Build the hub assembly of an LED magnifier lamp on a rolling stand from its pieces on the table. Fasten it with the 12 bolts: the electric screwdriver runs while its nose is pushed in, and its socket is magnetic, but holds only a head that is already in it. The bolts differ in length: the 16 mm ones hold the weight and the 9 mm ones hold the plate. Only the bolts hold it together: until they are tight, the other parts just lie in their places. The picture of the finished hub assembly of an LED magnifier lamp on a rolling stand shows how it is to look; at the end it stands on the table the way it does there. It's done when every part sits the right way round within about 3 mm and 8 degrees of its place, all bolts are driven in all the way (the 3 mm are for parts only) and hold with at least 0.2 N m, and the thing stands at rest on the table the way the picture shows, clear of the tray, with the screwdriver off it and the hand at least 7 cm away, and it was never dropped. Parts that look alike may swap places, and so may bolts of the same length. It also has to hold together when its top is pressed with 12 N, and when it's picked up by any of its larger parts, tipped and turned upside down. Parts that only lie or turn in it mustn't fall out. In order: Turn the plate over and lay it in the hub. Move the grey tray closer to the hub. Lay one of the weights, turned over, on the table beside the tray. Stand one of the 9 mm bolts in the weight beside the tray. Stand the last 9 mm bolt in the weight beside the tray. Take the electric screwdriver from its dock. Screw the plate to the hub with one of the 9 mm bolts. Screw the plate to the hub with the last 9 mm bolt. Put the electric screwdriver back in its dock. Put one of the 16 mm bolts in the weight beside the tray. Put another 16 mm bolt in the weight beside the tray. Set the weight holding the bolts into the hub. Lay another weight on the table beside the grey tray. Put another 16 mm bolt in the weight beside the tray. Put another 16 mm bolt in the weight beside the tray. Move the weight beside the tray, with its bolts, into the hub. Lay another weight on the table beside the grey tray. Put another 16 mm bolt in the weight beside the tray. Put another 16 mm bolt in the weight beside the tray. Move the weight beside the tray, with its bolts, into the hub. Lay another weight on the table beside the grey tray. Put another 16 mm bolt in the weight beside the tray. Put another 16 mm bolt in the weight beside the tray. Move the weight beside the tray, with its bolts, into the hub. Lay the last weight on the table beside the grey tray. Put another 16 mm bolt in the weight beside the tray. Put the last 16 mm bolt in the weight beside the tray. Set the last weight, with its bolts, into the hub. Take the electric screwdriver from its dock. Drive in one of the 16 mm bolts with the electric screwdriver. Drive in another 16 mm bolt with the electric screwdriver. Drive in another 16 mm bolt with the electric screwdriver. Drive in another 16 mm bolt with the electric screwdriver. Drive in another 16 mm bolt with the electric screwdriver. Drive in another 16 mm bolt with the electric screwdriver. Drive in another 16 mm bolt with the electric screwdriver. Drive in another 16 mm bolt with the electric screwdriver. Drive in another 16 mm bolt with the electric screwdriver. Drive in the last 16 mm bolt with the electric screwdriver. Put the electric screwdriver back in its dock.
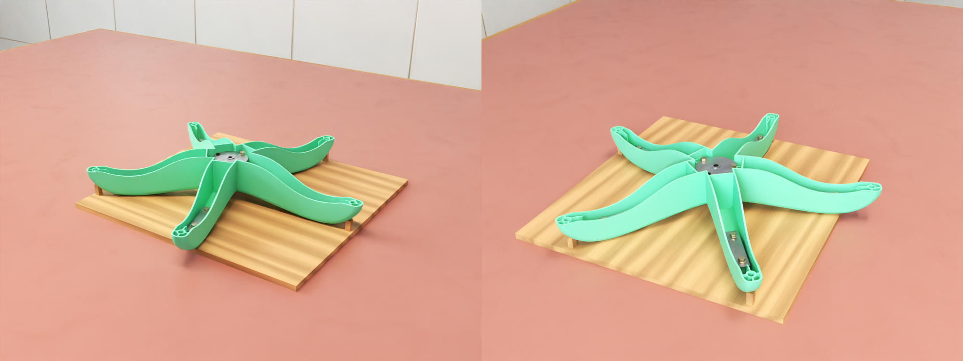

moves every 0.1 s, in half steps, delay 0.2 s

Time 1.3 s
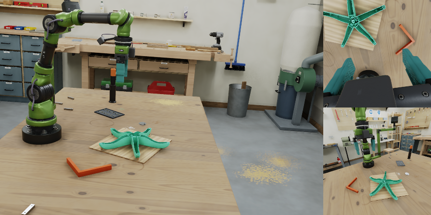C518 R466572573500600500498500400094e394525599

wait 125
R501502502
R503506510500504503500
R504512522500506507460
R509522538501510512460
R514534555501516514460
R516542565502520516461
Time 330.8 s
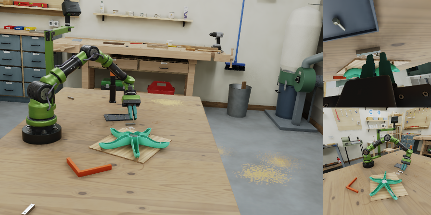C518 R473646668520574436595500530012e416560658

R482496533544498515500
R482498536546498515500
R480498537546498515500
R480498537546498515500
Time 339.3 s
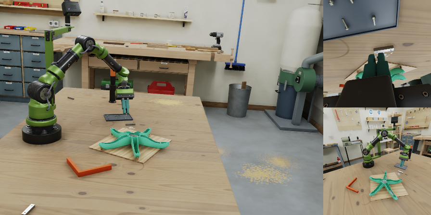C518 R463643672518580443595500530006e413552655

R503520490486500495500e508526517
R500516497
R502512499498500501500e513508498
hold
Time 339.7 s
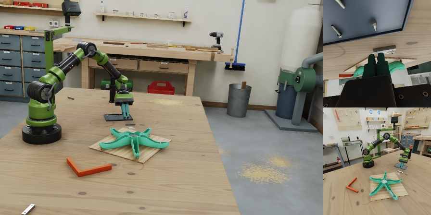C518 R463647669521571433595500530006e413558659

R500502500
hold
hold
hold
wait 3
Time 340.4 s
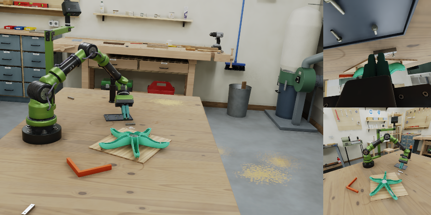C518 R463648669521571433595500530006e415559659

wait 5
R502500496
R504502489
R506504481
R504506479
R504506485
R503508490
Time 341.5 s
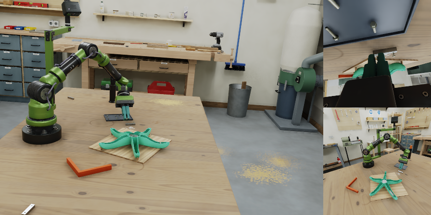C518 R464648667521571433595500530006e415558658

R501508494
R500508497
R500506500
R500504500
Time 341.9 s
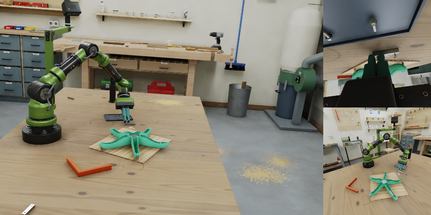C518 R465650664521571433595500530006e416558657

hold
hold
hold
hold
hold
